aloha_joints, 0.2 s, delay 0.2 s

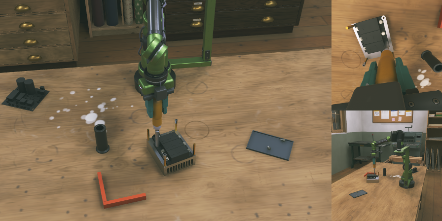R joints 6 14 1 96 -24 84 -45, 401 -37 212, -1 1 -100, 26 -97 -1, 35. Camera 1372 -139 1070, -74 10 -66, 13 99 0
[0.108, 0.249, 0.015, 1.668, -0.419, 1.460, -0.778, 0.37]

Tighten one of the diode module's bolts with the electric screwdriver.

[0.101, 0.257, 0.016, 1.578, -0.460, 1.561, -0.808, 0.00]
